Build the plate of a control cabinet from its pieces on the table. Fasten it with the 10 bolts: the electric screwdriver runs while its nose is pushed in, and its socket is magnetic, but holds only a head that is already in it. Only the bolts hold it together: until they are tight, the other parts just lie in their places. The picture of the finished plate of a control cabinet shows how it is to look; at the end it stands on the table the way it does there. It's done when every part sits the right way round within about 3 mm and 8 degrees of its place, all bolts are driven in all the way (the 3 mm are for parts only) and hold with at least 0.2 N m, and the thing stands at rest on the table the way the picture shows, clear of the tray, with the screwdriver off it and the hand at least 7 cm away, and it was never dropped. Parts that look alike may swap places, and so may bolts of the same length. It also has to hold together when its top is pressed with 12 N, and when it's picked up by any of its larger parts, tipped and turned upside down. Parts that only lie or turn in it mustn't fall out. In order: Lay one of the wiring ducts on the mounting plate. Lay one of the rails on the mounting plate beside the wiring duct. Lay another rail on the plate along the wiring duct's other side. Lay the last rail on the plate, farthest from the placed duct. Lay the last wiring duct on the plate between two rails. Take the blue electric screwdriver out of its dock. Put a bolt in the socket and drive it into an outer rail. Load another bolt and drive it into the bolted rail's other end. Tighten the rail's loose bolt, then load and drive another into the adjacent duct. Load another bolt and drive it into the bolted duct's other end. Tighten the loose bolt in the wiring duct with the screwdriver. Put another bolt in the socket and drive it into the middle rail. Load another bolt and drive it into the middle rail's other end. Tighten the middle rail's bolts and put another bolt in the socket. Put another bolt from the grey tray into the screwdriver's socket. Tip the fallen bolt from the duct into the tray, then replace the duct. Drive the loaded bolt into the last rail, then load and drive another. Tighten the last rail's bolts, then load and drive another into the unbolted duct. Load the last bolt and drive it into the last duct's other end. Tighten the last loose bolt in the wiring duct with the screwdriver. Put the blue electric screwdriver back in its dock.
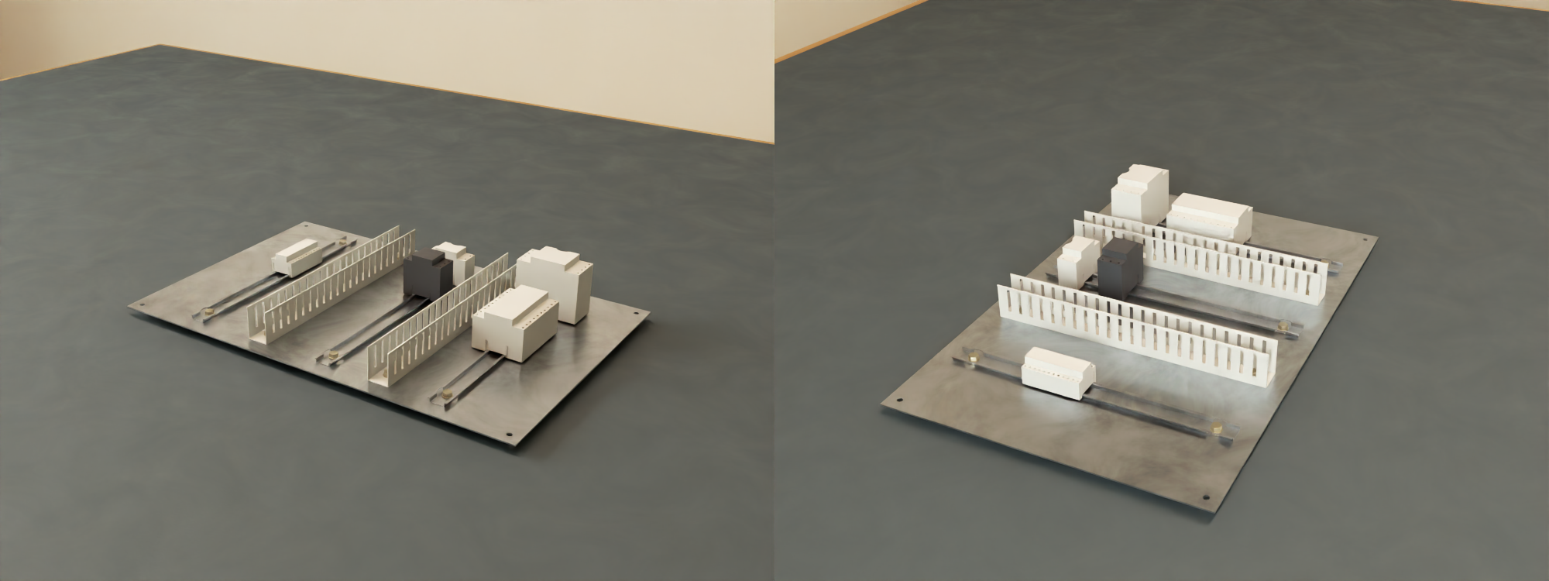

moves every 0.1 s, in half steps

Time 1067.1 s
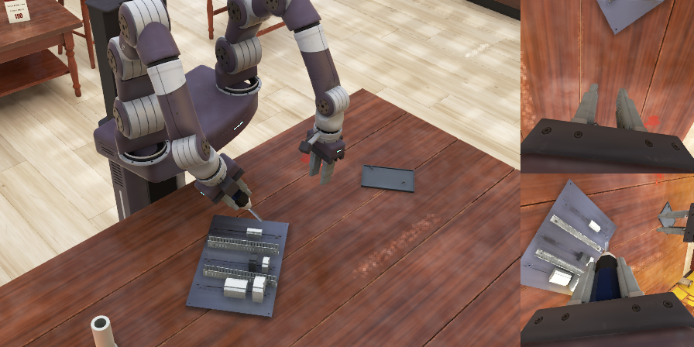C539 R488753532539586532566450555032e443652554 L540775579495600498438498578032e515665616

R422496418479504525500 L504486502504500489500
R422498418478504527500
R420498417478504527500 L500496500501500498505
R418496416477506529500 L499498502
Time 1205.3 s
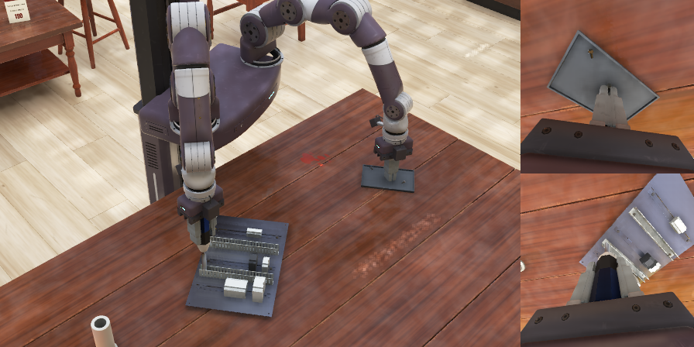C539 R469771521500600499572501569032e464659564 L594803613503600492595500531002e559692644

hold
hold
L500496500
R498502504 L500492500
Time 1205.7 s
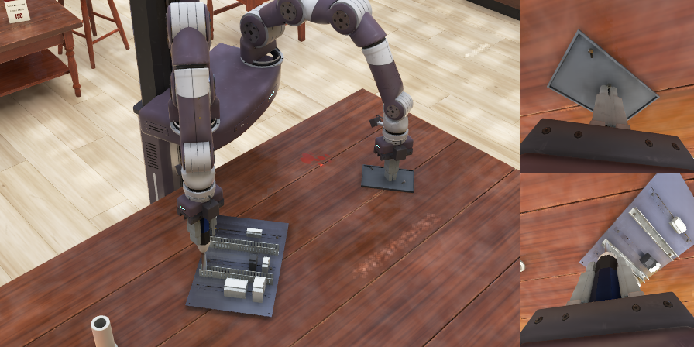C539 R469771521500600499572501569032e464659564 L594803613503600492595500531002e559691644

L499484502
L498474504
R499502502 L499468502
L499466502
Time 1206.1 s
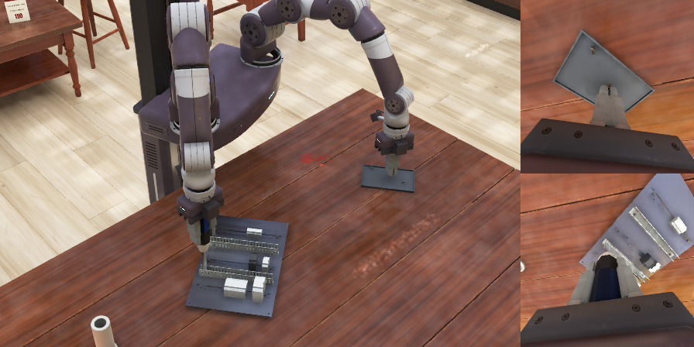C539 R469771520500600499572501569032e464659564 L594799613503600491595500531002e558688645

L499476502
R498500504
R498496504
R498492504
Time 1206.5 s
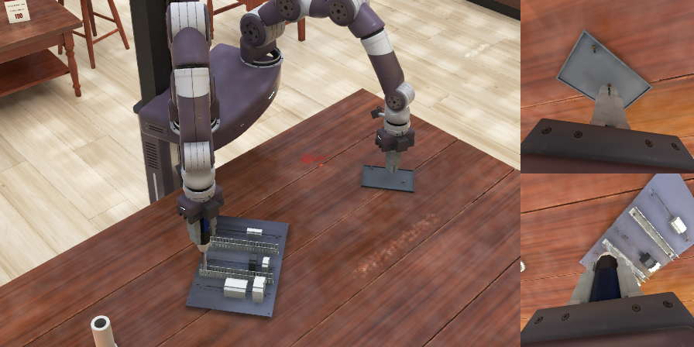C539 R469771521500600499572501569032e463659564 L594796613503600492595500531002e557686645

hold
hold
hold
hold
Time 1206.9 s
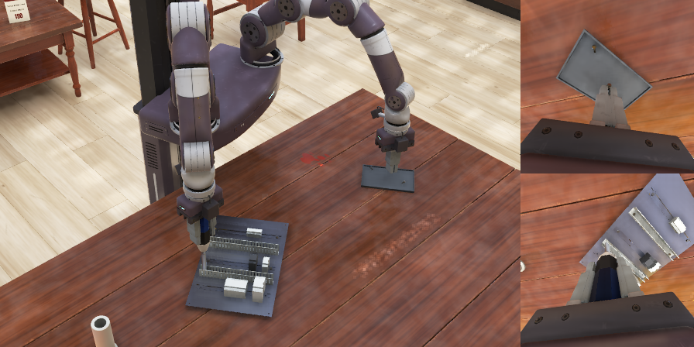C539 R469771520500600499572500569032e463659565 L594796613503600492595500531002e557686645

hold
hold
hold
hold
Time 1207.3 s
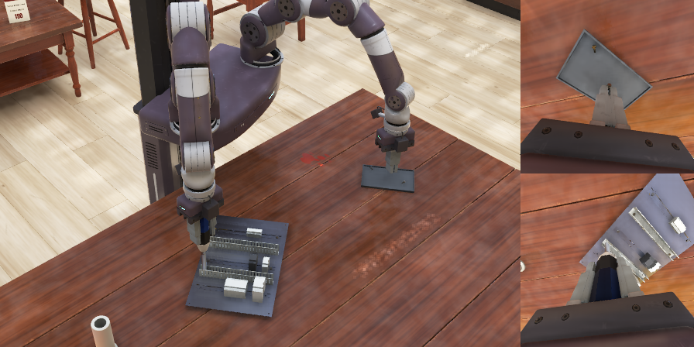C539 R469771520500600499572500569032e463659565 L594796613503600492595500531002e557686645

hold
hold
hold
hold
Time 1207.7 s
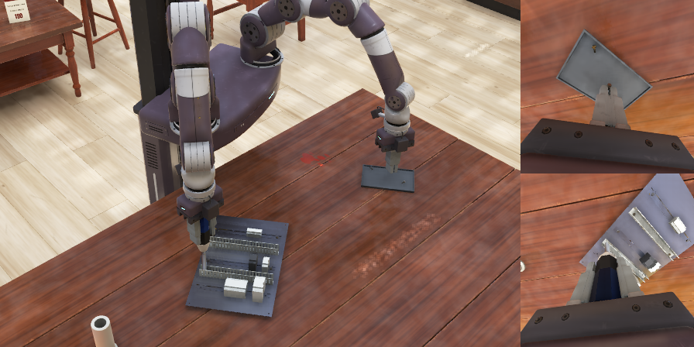C539 R469771520500600499572500569032e463659565 L594796613503600492595500531002e557686645

hold
hold
hold
hold
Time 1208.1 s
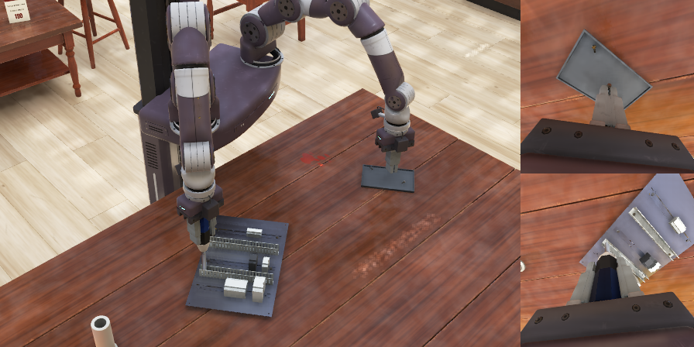C539 R469771520500600499572500569032e463659565 L594796613503600492595500531002e557686645

hold
hold
hold
hold
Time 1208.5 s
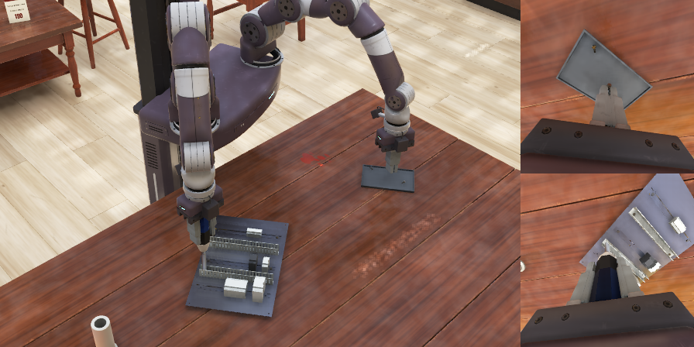C539 R469771520500600499572500569032e463659565 L594796613503600492595500531002e557686645

hold
hold
R498488504
R498476504
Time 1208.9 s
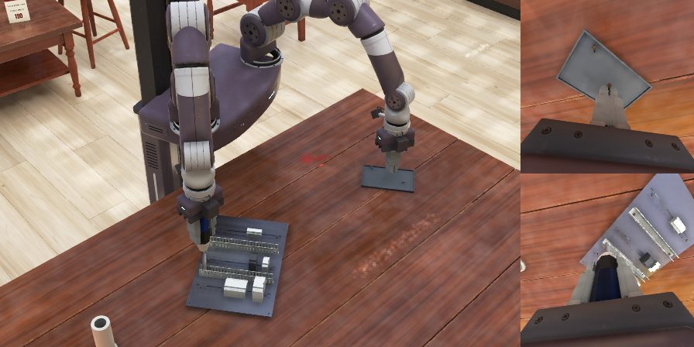C539 R468770521500600500572500569032e463659565 L594796613503600492595500531002e557686645

R498468504
R499468502
R499476502
R499486502 L499498502
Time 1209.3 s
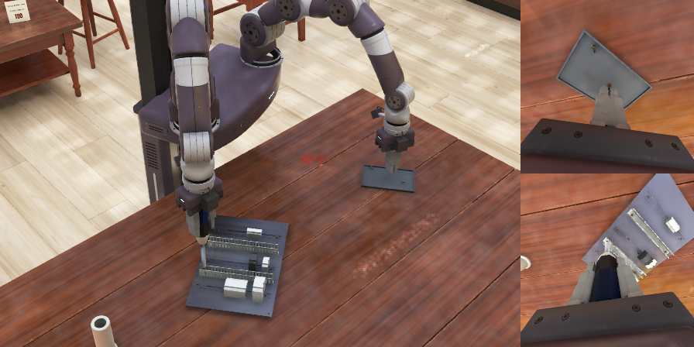C539 R468765521499600500572501569032e463656568 L594796613503600492595500531002e557686645

hold
hold
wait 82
R500494504
R501490503 L498498504499496502500
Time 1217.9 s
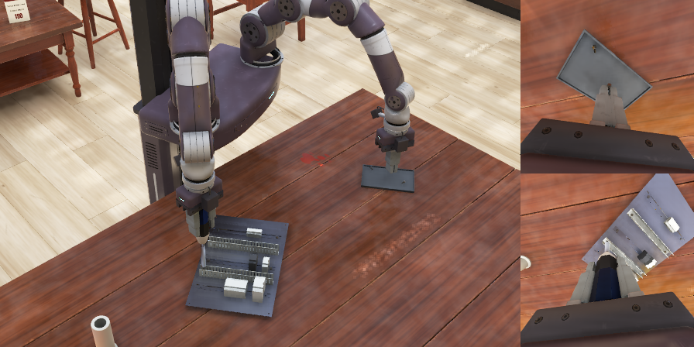C539 R468764521500600500572501569032e463656568 L594796613503600492595500531002e557686645

R501486503 L496496503499492502500
R503480504 L494494503498482504500
R505474507501500498500 L489492503499474506500
R515470515503500495500 L489492503498468508500
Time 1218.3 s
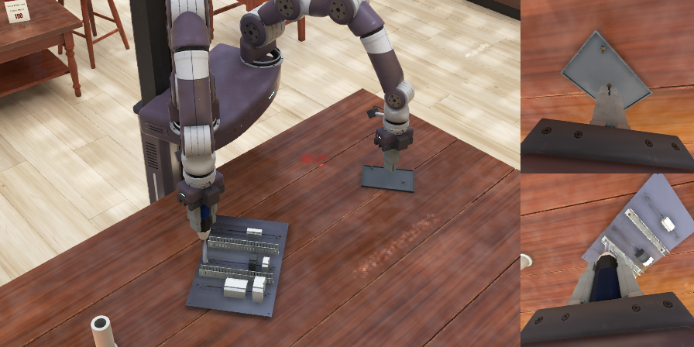C539 R470760521500600500572500569032e463655570 L593795613500600491589504545002e557685646

R526472523504498493500 L487490502497466510500
R536476534505498491500 L486490504497464510500
R548482542507498488500 L488490505499464511500
R556486547508498486500 L489490503499464511500
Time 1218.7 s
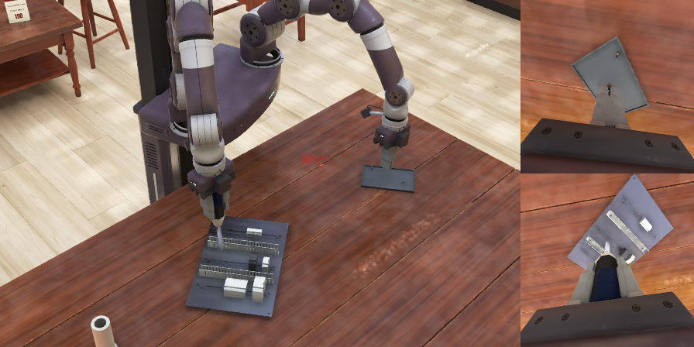C539 R478757528507600504571492570032e464652575 L590793613496599489574510567002e556684647

R563492551509496484500 L490490501499464511500
R563494551511496483500 L487492502499464511500
R563494551511498483500 L486492504499464511500
R561492552510498485500 L486490504500464512500
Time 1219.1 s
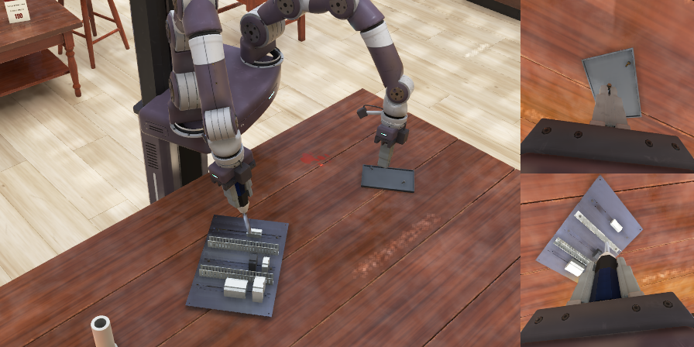C539 R492756538518598511568479570032e466651579 L588792613491599487552516584002e556683648

R560492553512498486500 L486490504500464512500
R560492553512498486500 L487490502500464512500
R560494553512496486500 L487490502500464512500
R562494553512496486500 L488490500500464512500
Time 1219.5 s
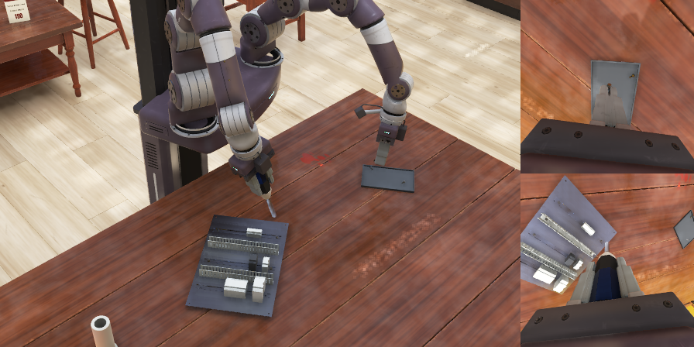C539 R505755549526595520564468570032e469651581 L585790613487598484527519595002e556681649

R563494551513498484500 L487490502500464512500
R563492551512498486500 L487490502500466512500
R561492552514498487500 L489490503500466512500
R561492552514498487500 L489490503500464512500
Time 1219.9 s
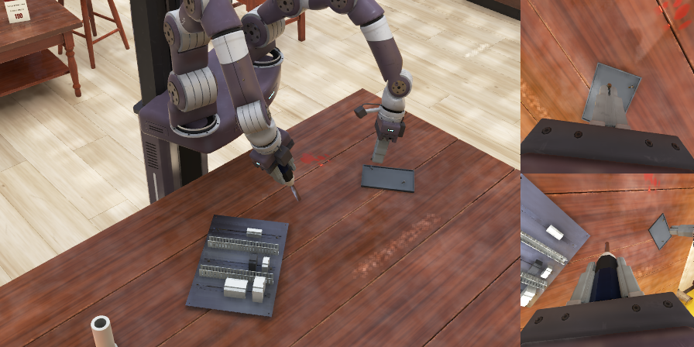C539 R518755559534590529560456567032e472652582 L583788614483597481500519598002e556680650

R561492552514498487500 L487490502502464513500
R561492554513498489500 L487490502502466513500
R561492554513500489500 L488490500502466513500
R561492552515500490500 L488488500501464514500
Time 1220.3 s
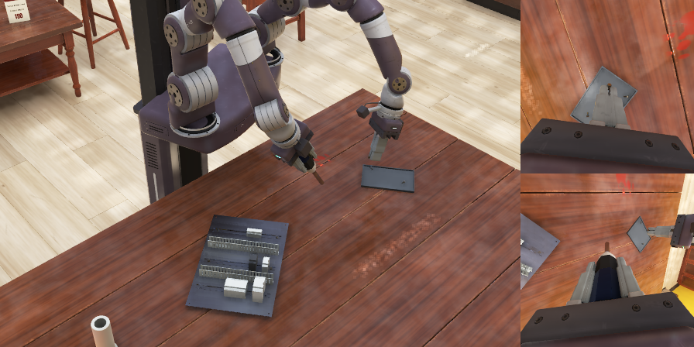C539 R532754570540584537556446563032e477653582 L581786613479595478472516595002e556679651

R560490549516498488500 L488488500501464514500
R560490549515498490500 L487490502502466513500
R559490551515500490500 L486490501504466514500
R556490551514500492500 L486488501503466515500
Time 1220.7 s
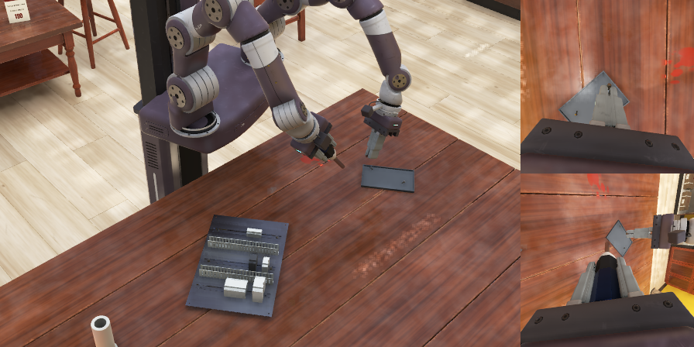C539 R545753580545577546551436557032e483656582 L578784613476593474447510584002e556677653

R553492549512500491500 L487488502503466515500
R546498546511500492500 L487490502501468514500
R540504540510500494500 L488492500502472513500
R531508531 L491494500502478508500
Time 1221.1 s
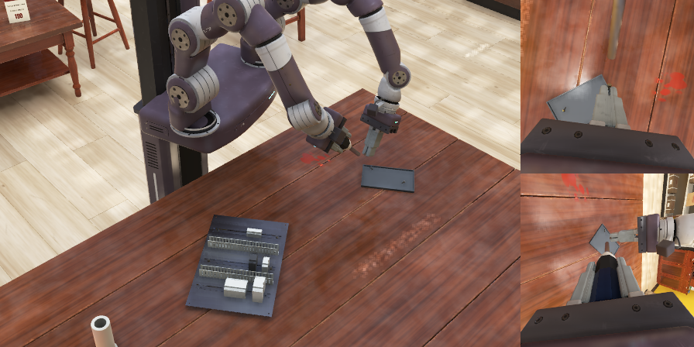C539 R555753589547572551549430553032e489658583 L576783614473591470429503571002e555676654

R522510521504500497500 L494496499502486505500
R513508514 L495496502501494503500
R504506509
L499498502500500500500
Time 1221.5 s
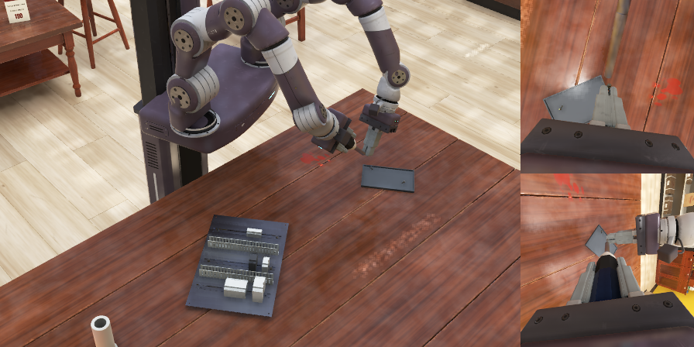C539 R557755592548571552548429552032e492660583 L575782613473591469426501567002e555675654

R499498502
hold
hold
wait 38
R498498504
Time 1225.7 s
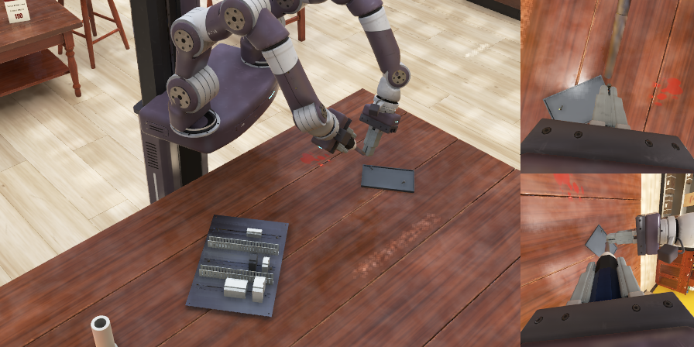C539 R557756592548571552548429552032e492660583 L575782613473591469426501567002e555675654

R501500507
R500502512
R502502513
R501502510 L497496501
